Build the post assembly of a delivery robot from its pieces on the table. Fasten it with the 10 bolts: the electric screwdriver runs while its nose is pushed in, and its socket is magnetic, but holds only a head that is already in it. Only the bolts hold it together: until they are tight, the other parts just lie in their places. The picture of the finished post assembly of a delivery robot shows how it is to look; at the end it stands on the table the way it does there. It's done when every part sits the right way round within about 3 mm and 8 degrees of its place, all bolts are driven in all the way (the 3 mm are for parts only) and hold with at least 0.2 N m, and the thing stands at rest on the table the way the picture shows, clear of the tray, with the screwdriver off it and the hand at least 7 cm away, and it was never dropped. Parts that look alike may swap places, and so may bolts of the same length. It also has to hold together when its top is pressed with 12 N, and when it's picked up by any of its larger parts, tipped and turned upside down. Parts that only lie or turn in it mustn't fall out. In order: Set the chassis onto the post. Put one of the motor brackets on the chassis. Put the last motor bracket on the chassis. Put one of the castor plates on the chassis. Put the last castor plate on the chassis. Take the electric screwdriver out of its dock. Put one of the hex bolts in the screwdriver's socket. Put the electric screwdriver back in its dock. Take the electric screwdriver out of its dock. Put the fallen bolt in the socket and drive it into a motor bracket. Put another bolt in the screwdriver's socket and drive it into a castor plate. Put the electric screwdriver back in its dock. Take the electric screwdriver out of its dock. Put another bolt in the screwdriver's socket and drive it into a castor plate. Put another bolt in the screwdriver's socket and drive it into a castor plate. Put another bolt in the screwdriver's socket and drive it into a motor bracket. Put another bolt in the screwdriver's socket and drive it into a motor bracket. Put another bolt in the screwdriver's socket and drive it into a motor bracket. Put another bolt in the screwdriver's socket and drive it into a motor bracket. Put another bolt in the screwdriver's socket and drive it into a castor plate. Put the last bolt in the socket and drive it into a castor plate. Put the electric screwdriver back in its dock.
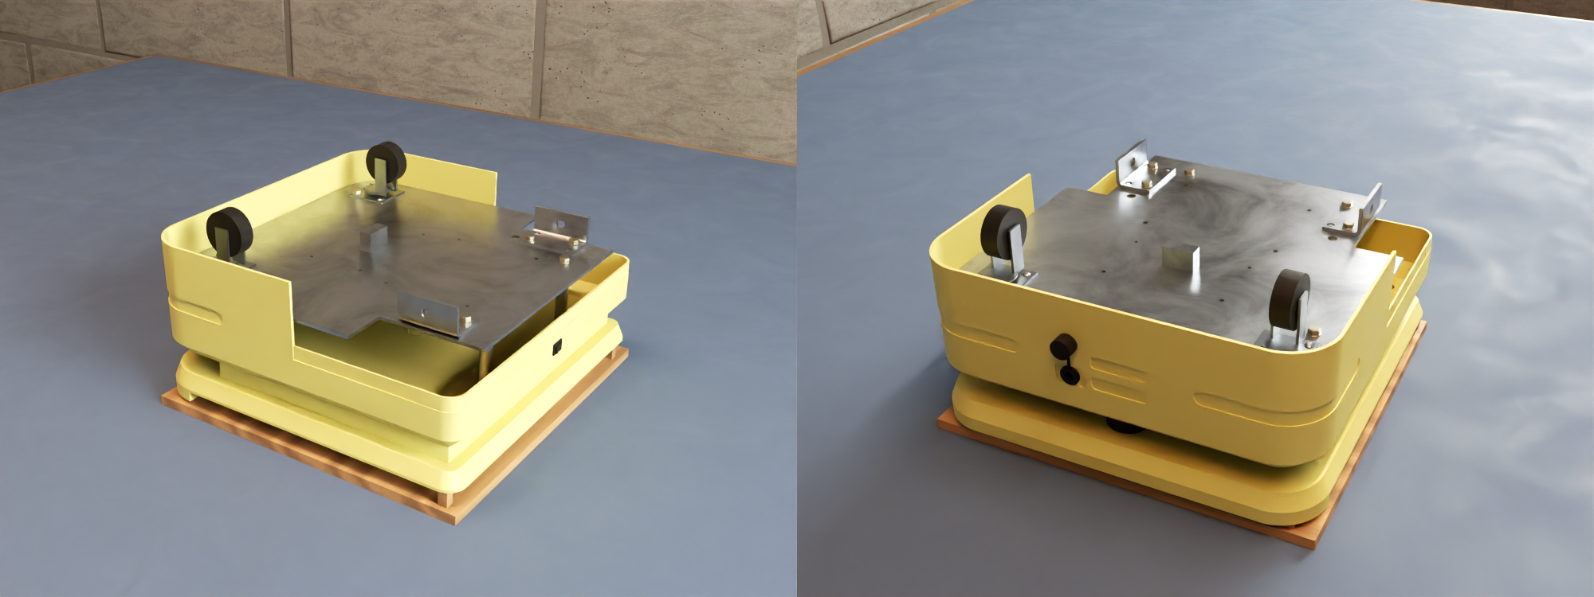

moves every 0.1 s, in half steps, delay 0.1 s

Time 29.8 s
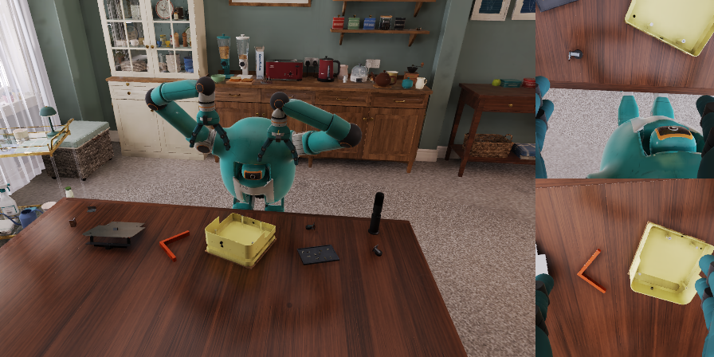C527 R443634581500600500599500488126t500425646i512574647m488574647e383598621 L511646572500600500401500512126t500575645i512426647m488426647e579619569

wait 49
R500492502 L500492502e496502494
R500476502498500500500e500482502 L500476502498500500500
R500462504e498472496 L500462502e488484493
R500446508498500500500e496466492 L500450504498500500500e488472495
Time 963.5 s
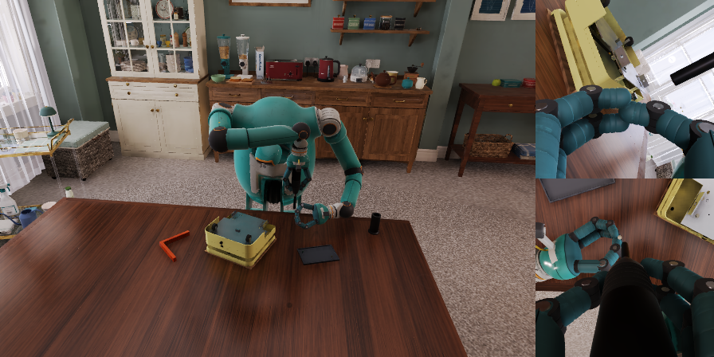C527 R530672563497600501400497502021t500481646i512521646m488517647e457619556 L529708561403501475485418555000t500504629i512497630m488497630e610695646

R500514500
R500508500
R500504500
hold
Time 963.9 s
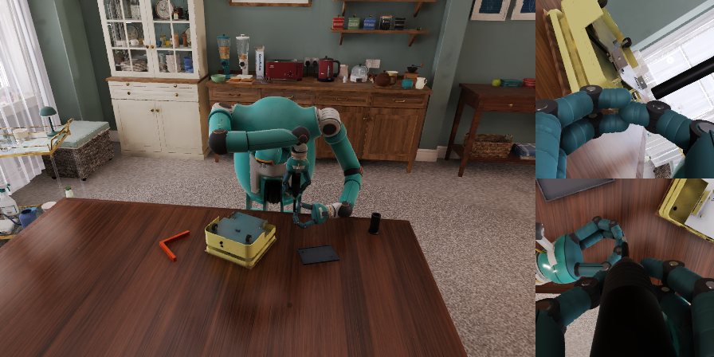C527 R530676563497600502400497502021t500481646i512521646m488517647e457622556 L528707561403500476486417555000t500504629i512497630m488497630e609696645

hold
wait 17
L499498503
L500496504
L501492506
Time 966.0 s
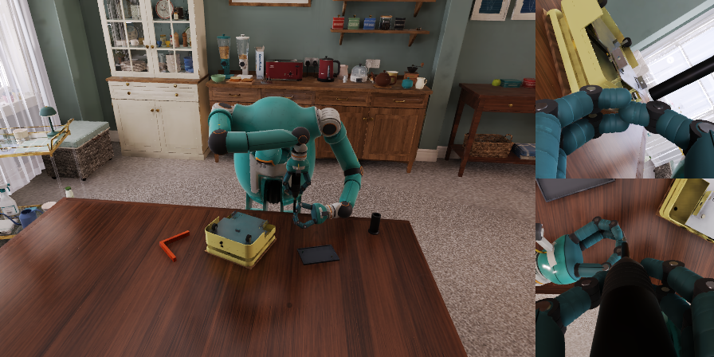C527 R530676563497600502400497502021t500481646i512521646m488517647e457622556 L528707561403500476486417555000t500504629i512497630m488497630e609696645

L499490507
L500492504
L499496503
hold
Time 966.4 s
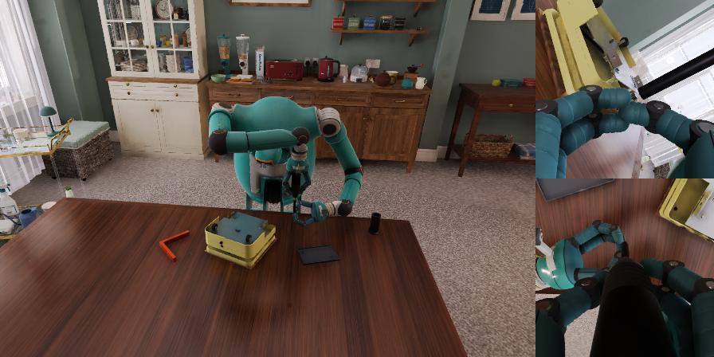C527 R530676563497600502400497502021t500481646i512521646m488517647e457622556 L528705562403501476486417555000t500504629i512497630m488497630e610695646

hold
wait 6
L501498502
L501496502
L501496502
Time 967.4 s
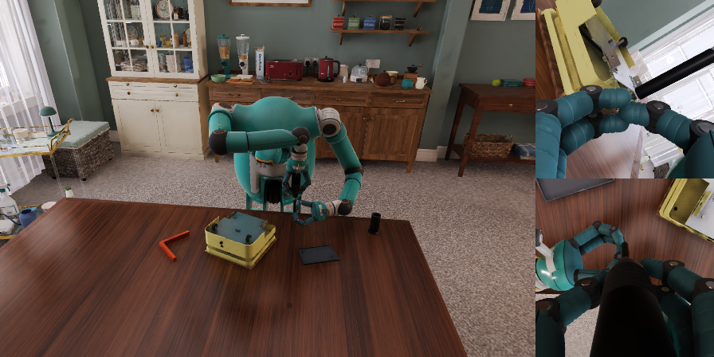C527 R530676563497600502400497502021t500481646i512521646m488517647e457622556 L528705563403500476486417555000t500504629i512497630m488497630e610695647

R499498503500496500500 L500496500
R497498504500458500500 L500496500
R496498502500416500500 Li500504498
R496498500500398500500
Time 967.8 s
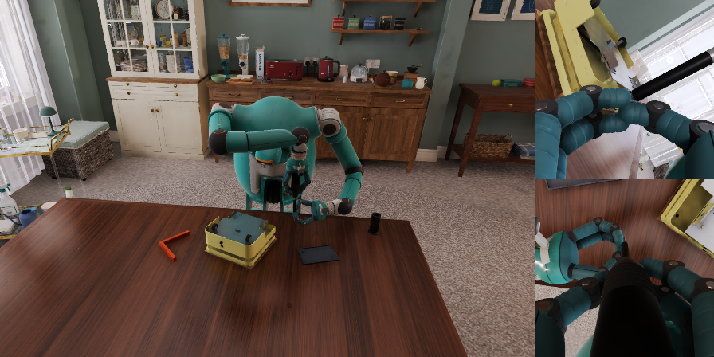C527 R530676563497600501402497479021t500481646i512521646m488517647e457622556 L528704563403500476486418555000t500504629i512497630m488497630e611695647

R496498500500406500500
R500498500500476500500
R502498499500556500500
R504498498500596500500 L502498499
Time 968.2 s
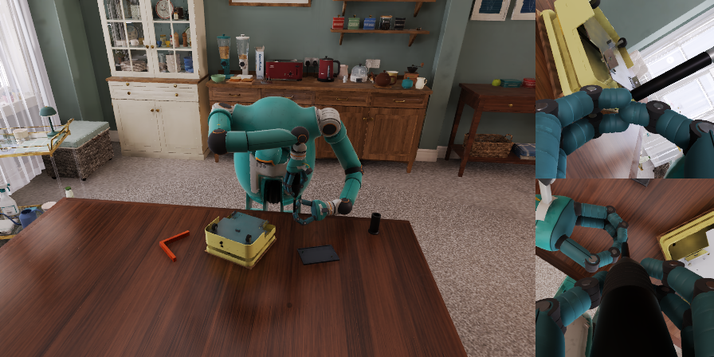C527 R529676563497600500416497445021t500481646i512521646m488517647e456621556 L528704563403501476486418555000t500504629i512497630m488497630e611695647

R504498498500608500500
R503498496498610501500
R503500496498608501500 L500500500t500496497
R503498496500606500500 Li500503498
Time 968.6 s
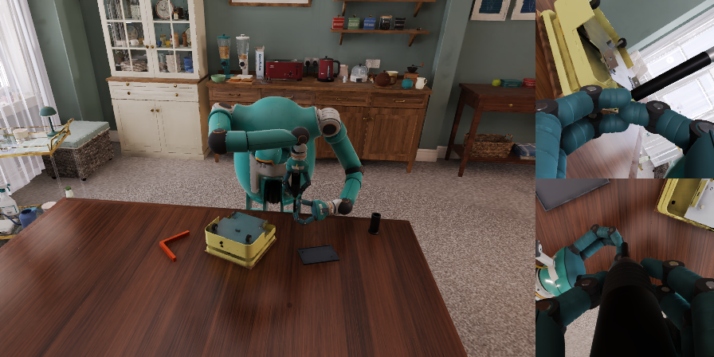C527 R530676563498600502403498523021t500481646i512521646m488517647e457621556 L528704563403501476486417555000t500504629i512497630m488497630e611695646

R500498496500594500500
R499498498500524500500
R499498503500446500500
R500498504499404503500
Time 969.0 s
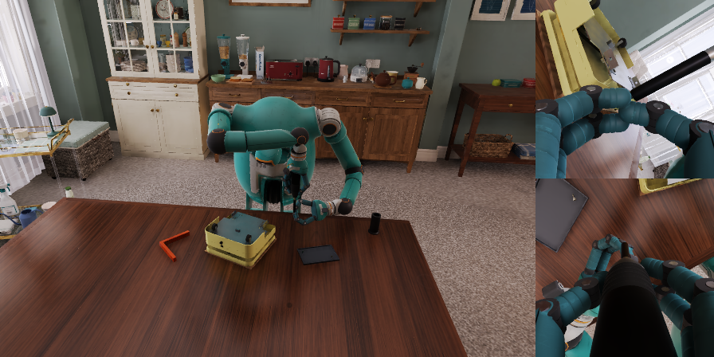C527 R530676562499600503418498557021t500481646i512521646m488517647e456621556 L528704563403501476486418555000t500504629i512497630m488497630e611695646

R497498504498392501500
R496498502500390500500
R496498502500390500500
R496498502498394501500 L498498501
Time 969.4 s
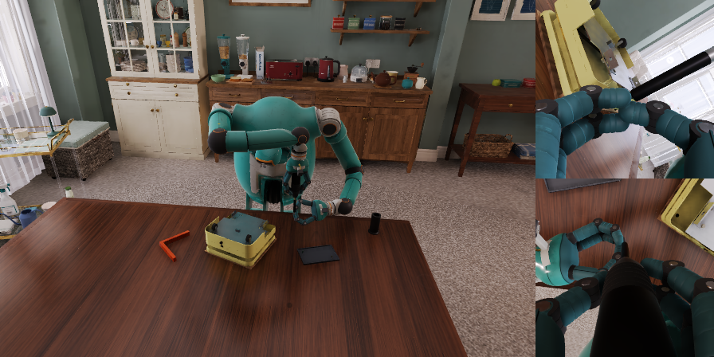C527 R530676563497600501402498480021t500481646i512521646m488517647e457621556 L528704563403501476486417555000t500504629i512497630m488497630e611695646

R496498502498408501500 Li500504498
R498498501500476500500
R502498499500554500500 L500500500
R505498497500596500500e503508501
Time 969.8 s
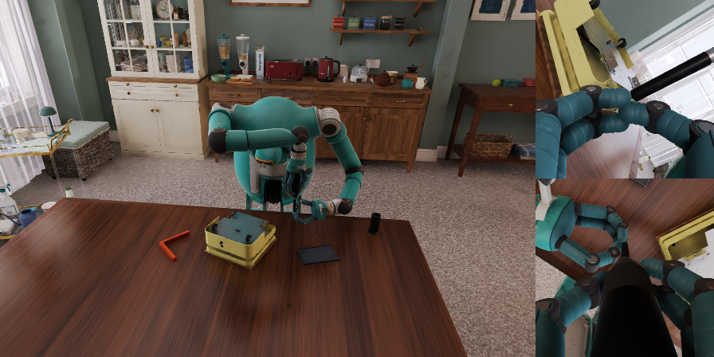C527 R529676563497600500416497445021t500481646i512521646m488517647e456620556 L528704563403501476486417555000t500504629i512497630m488497630e611695647

R506498499500602500500
R504498500500568500500
R502498499498526501500
R500498500t500530484 Li500503498
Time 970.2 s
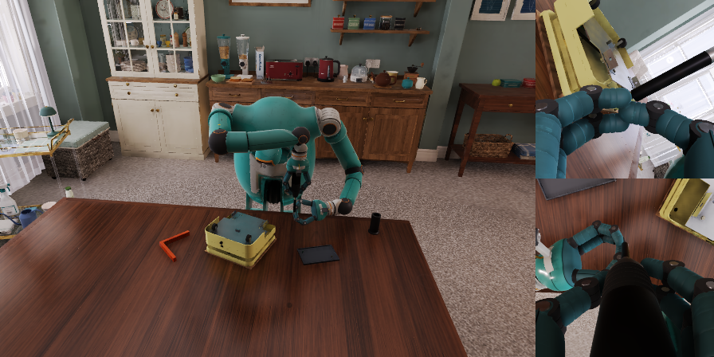C527 R530676563497600502400497501021t500481646i512521646m488517647e457622556 L528704563403500476486417555000t500504629i512497630m488497630e611695646

L500498500
hold
Lt500497498i500502498m500503499
L500500500t500498499i500502499m500502500
L500504500
L500508500t500499499i500501499m500502499
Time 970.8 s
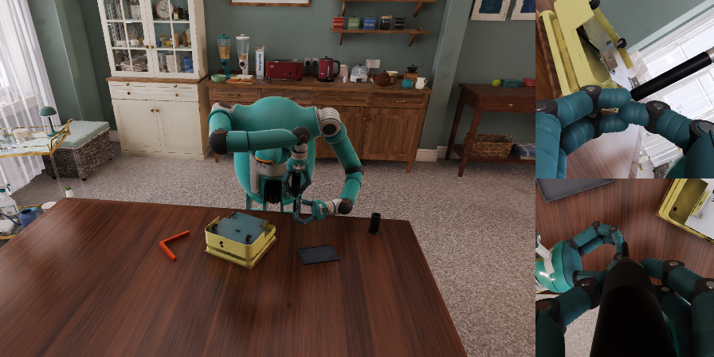C527 R530676563497600501400497502021t500481646i512521646m488517647e457621556 L528704563403501476486417555000t500504629i512496630m488496630e611695646

L501512502t500499499m500501499
L501518502
L500516500t500497499i500502499m500503499
Lt500499499i500501500m500502499
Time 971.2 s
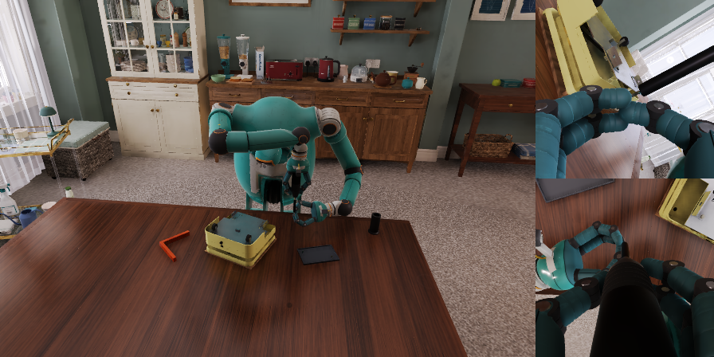C527 R530676563497600501400497502021t500481646i512521646m488517647e457621556 L528706563403500476486418555000t500504629i512497630m488496630e610695647

hold
Lt500500499i500499500m500501499
Lt500499500
Li500499500
Lt500498499i500501500m500502499
Lt500499499i500501500
Lm500502499
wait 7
R500496500 L508500503t500500499i500499500m500500499
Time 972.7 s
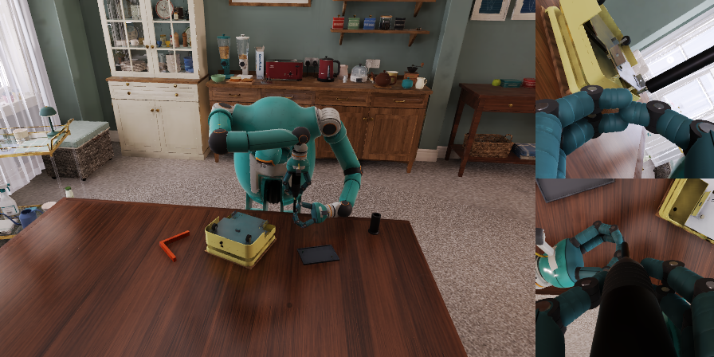C527 R530676563497600501400497502021t500481646i512521646m488517647e457621556 L528707563403501476486417555000t500504629i512497630m488496630e610695647

R500490500 L519502506t500503500i500496500m500497500
R500476500 L535502502500498496500t500506501i500493501m500494501
R498462501 L550500492496494488500t500506501i500493501m500494501
R491446500 L541494466494486476500
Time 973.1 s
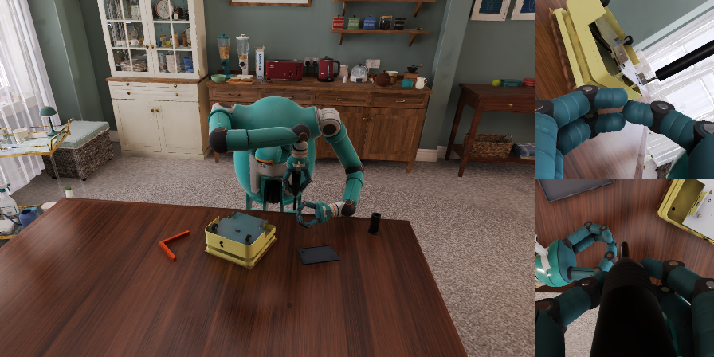C527 R530672563497600501400497502021t500481646i512521646m488517647e457620556 L534708563403503474483418555000t500508629i512493630m488492631e611694648

R480434501502500499500 L517488433492478462500t500502500
R454450503 L504478411487474457500
R428482508 L502474407483472459500e538480429
R412504512500500500500 L505468410475474465500
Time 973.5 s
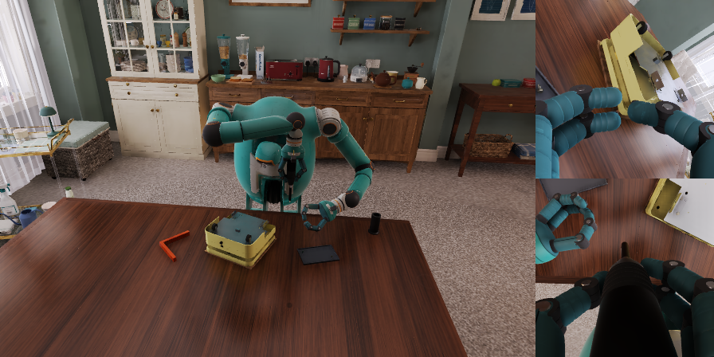C527 R523662563498600502400498502021t500481646i512521646m488517647e452614556 L538705547413526458453432556005t500511629i512489631m488490631e621688641

R406508514 L507460409469474471500
R406506514 L507460409465474475500
R408508513 L505464410460476478500
R408508509 L497472416452480482500
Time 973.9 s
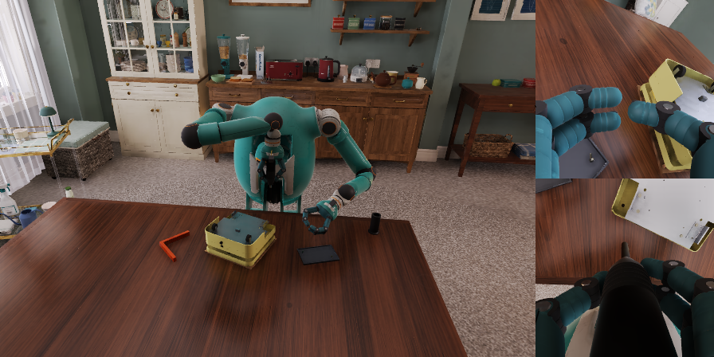C527 R502664566498600501400498502021t500481646i512521646m488517647e432616558 L540697526429530436430458558005t500511629i512489631m488489631e620690629

R407508503 L486480424444486486500
R408508505 L473482439438492489500
R409506511 L466480455437498492500
R419512517 L458464479439504495500
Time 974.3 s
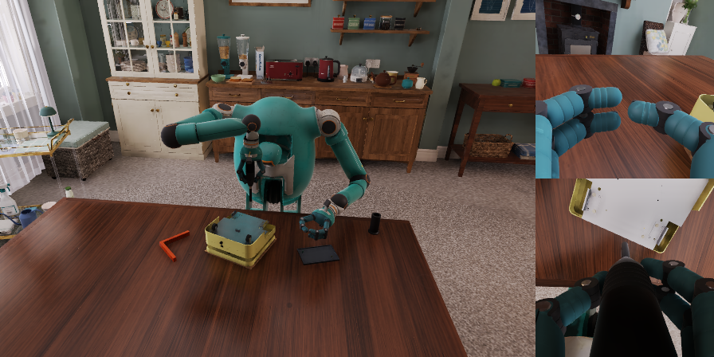C527 R482666568498600501400498502021t500481646i512521646m488517647e411619565 L536691511437505422422491562005t500511629i512489631m488489631e611696621

R435520518 L454444501442512496500
R457530513 L450432517446518496500
R480536506 L447430525453520495500
R496532502 L444436535456524493500
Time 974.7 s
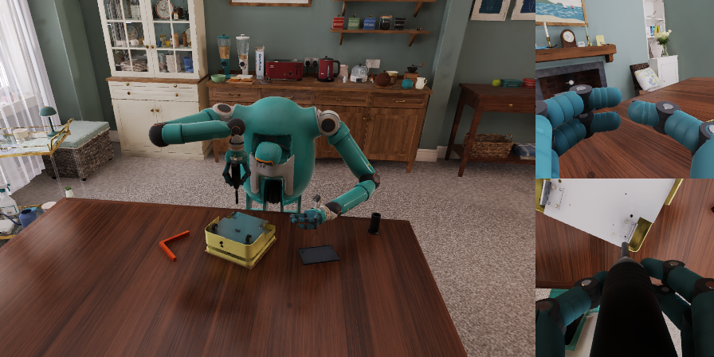C527 R469672571498600501400498502021t500481646i512521646m488517647e397622575 L525678512430476433429522567005t500511629i512489631m488489631e618687605

R500522500 L441442544455530492500
R499510498 L440456553456534489500
L441474564460538484500
L442486570461540482500
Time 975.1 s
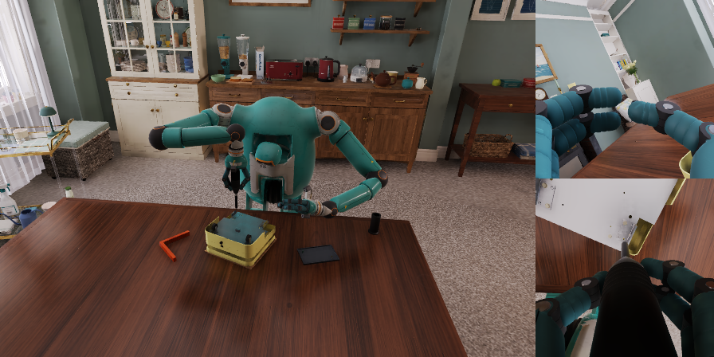C527 R469676571498600502400498502021t500481646i512521646m488517647e396625576 L511667523415464462447550569005t500511629i512489631m488489631e620677591

L443494574462542479500
L450510573464542474500
L460530567467542467500
L472548564469540462500
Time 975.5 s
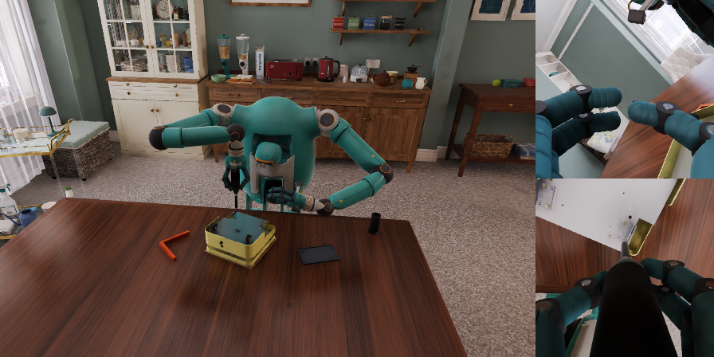C527 R469676571497600502400497502021t500481646i512521646m488517647e396625576 L500668540403474499480575563005t500511629i512489631m488489631e620663576

L482562561470538459500
L492566554473536456500
L501562542473534451500
L513554529475530447500
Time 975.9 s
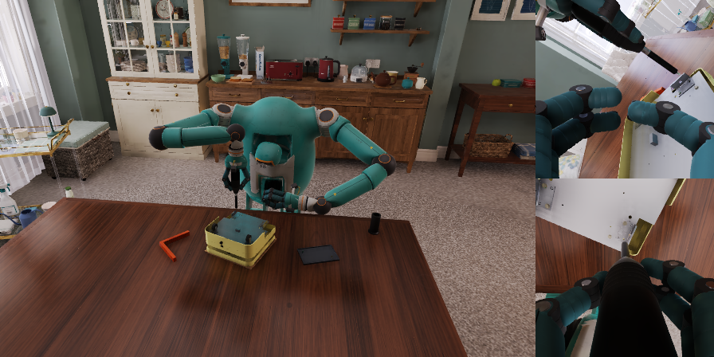C527 R469676571497600502400497502021t500481646i512521646m488517647e396625576 L496682553405509529521587545005t500511629i512489631m488489631e616648564

L525548514476524445500
L536546500475520443500
L541544492475516443500
L547544483474512441500
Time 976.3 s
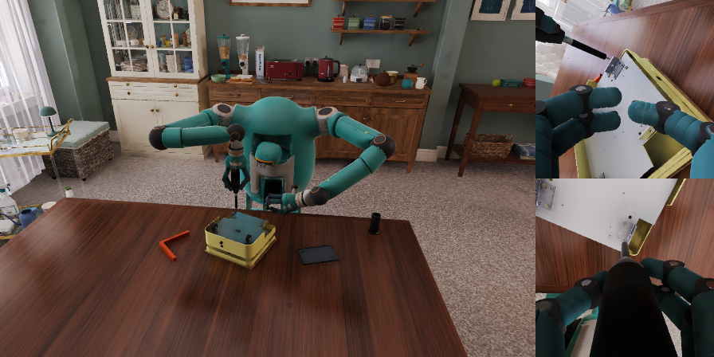C527 R469676571497600502400497502021t500481646i512521646m488517647e396625576 L503694556423551538562575523005t500511629i512489631m488489631e608625555

L552544474474508441500
L558544464476502445500
L561546453476496449500
L563548447475494452500
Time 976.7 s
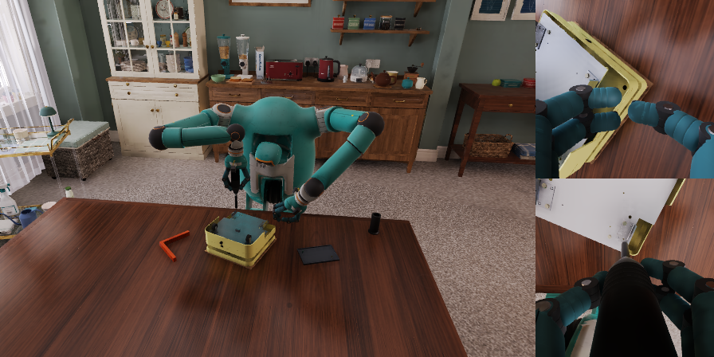C527 R469676571497600502400497502021t500481646i512521646m488517647e396625576 L516705549453584528588546509005t500511629i512489631m488489631e593602551

L562546446475492452500
L559542448475492456500
L552540453478492462500e414488499
L545536461483492466500e449512497
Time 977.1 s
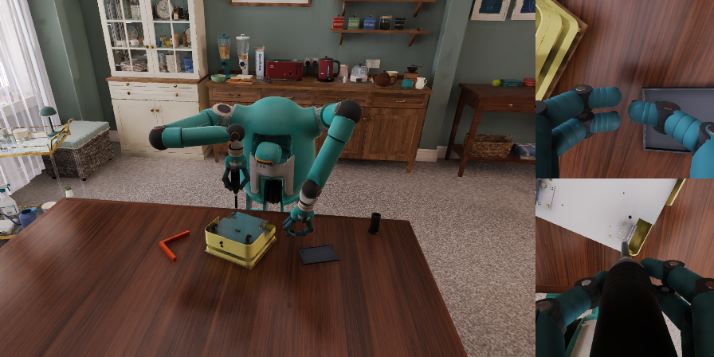C527 R469676571497600502400497502021t500481646i512521646m488517647e396625576 L530715537483598509598517509005t500511629i512489631m488489631e571591550

L535528471486494473500e470516495
L521518480489496483500e480512497
L510512493495498491500
hold
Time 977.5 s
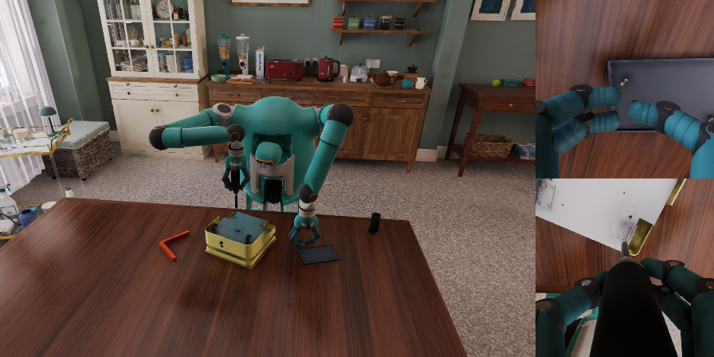C527 R469676571497600502400497502021t500481646i512521646m488517647e396625576 L538720531499600500599501512005t500511629i512489631m488489631e564594549

hold
hold
hold
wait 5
R502502499
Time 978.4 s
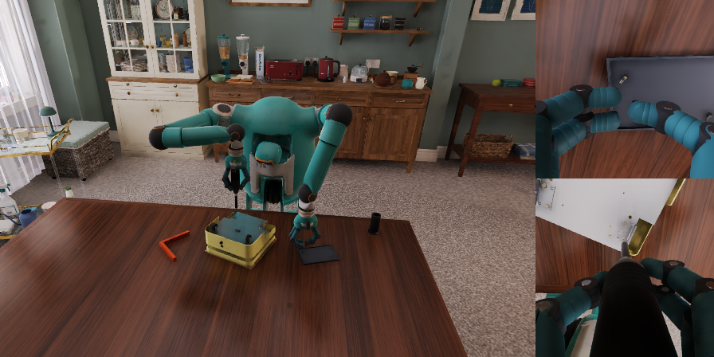C527 R469676571498600502400497502021t500481646i512521646m488517647e396625576 L537720530500600500599500512005t500511629i512489631m488489631e563594549

R502506499m500480491
R501514502
R501520502
R501518502
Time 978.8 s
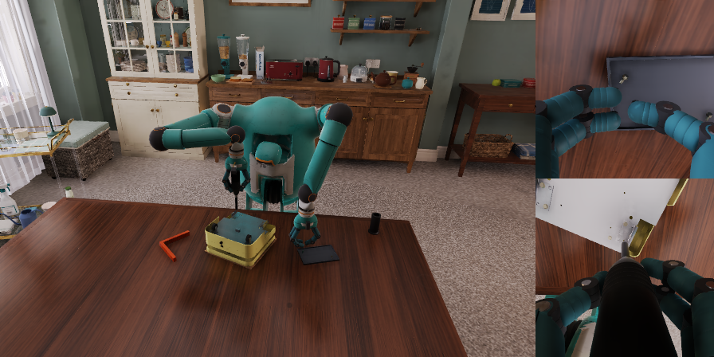C527 R469679571497600502400497502021t500481646i512521646m488517647e396626576 L537720530500600500599500512005t500511629i512489631m488489631e563594549

R500512500
R498508501
hold
R500500500
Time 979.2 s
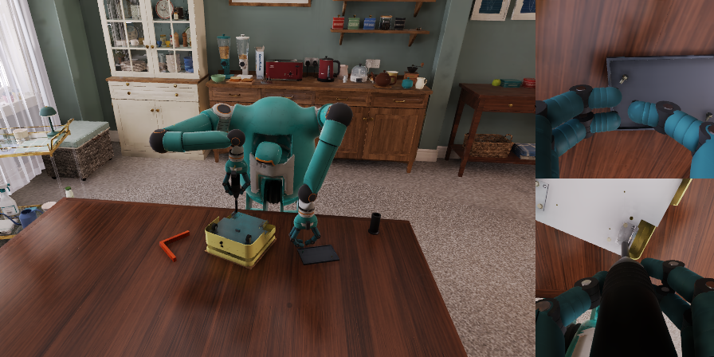C527 R469682571497600502400497502021t500481646i512521646m488517647e396629577 L537720530500600500599500512005t500511629i512489631m488489631e563594549

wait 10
R503496501
hold
hold
hold
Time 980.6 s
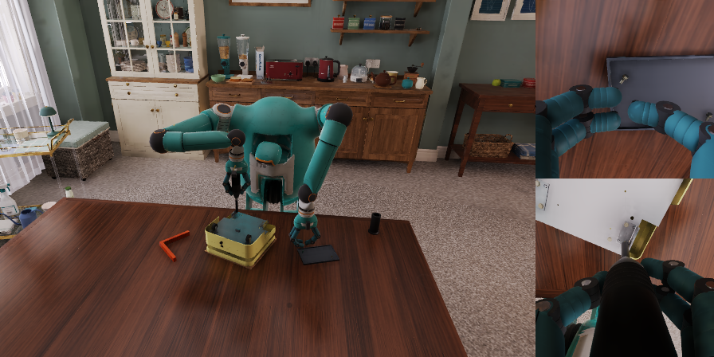C527 R469682571498600502400497502021t500481646i512521646m488517647e396629576 L537720530500600500599500512005t500511629i512489631m488489631e563594549

hold
hold
hold
hold
hold
hold
hold
R499498498
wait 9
R500500500
R500504500
R501506502
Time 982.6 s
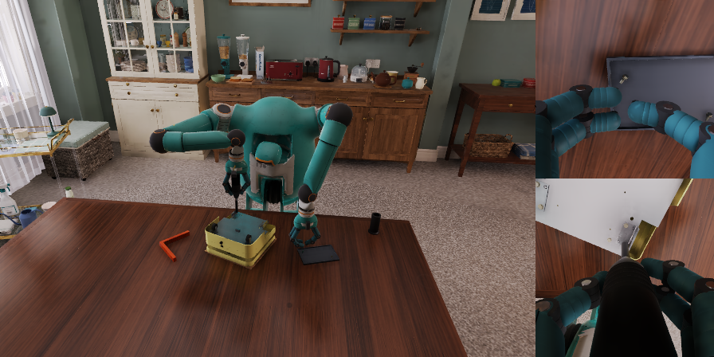C527 R469682571497600502400497502021t500481646i512521646m488517647e396629576 L537720530500600500599500512005t500511629i512489631m488489631e563594549

hold
hold
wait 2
R499500498
R500504500
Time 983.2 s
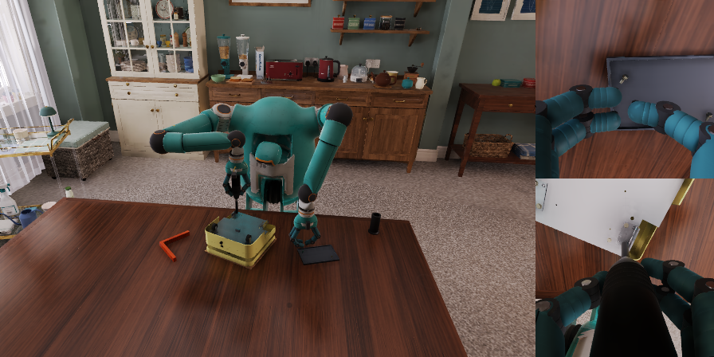C527 R469683571498600502400497502021t500481646i512521646m488517647e396630576 L537720530500600500599500512005t500511629i512489631m488489631e563594549

R500506500
R500508500
R498510501
hold
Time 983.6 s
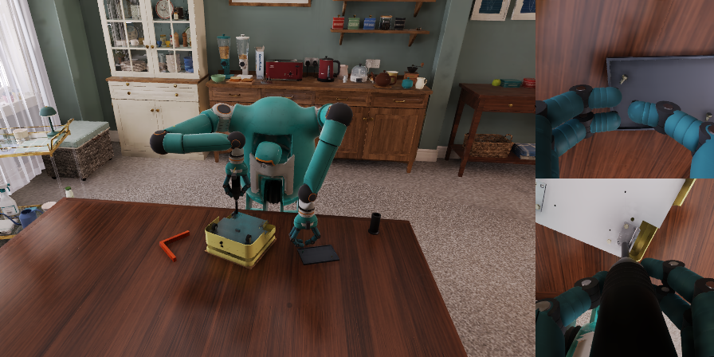C527 R469684571497600501400497502021t500481646i512521646m488517646e396630577 L538720531500600500599500512005t500511629i512489631m488489631e563594549

hold
R499506503
R499508503
hold
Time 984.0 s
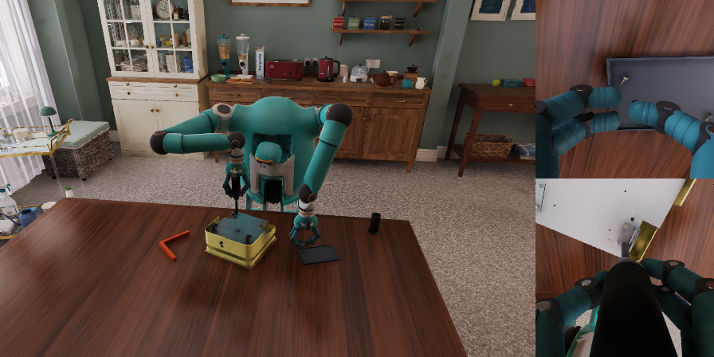C527 R469684571498600501400498502021t500481646i512521646m488517646e396630577 L537720531500600500599500512005t500511629i512489631m488489631e563594549

hold
hold
R499508503
hold
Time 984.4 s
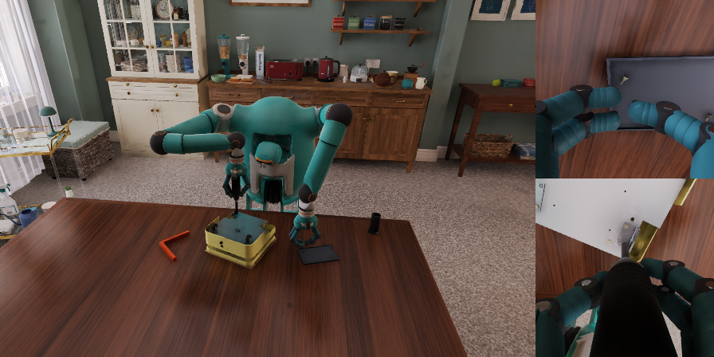C527 R469684571498600501400498502021t500481646i512521646m488517646e396631577 L537720531500600500599500512005t500511629i512489631m488489631e563594549

hold
hold
R498508501
hold
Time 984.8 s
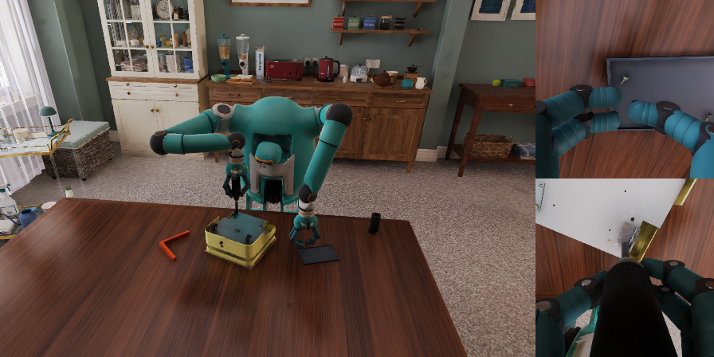C527 R469685571498600501400498502021t500481646i512521646m488517646e396631577 L537720531500600500599500512005t500511629i512489631m488489631e563594549

hold
hold
hold
R499508503
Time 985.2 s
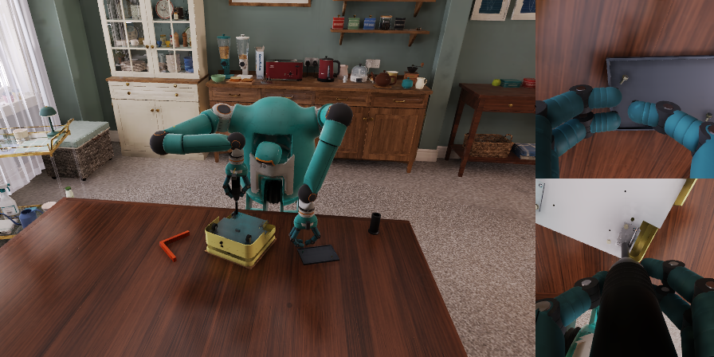C527 R469685571498600501400498502021t500481646i512521646m488517646e396631577 L537720531500600500599500512005t500511629i512489631m488489631e563594549

hold
R498508501
R498508501
hold
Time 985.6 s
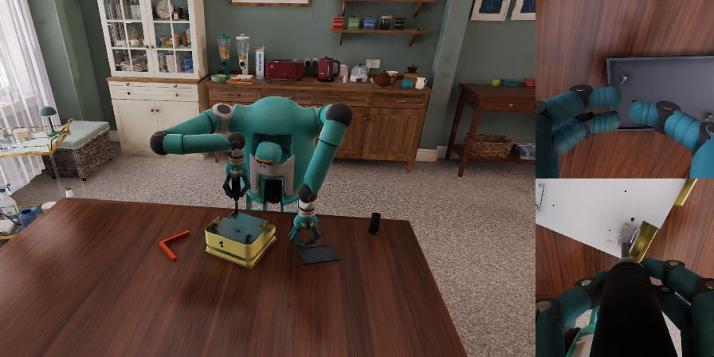C527 R469685571498600501400498502021t500481646i512521646m488517646e396631577 L537720531500600500599500512005t500511629i512489631m488489631e563594549

hold
R498508501
hold
R499508503
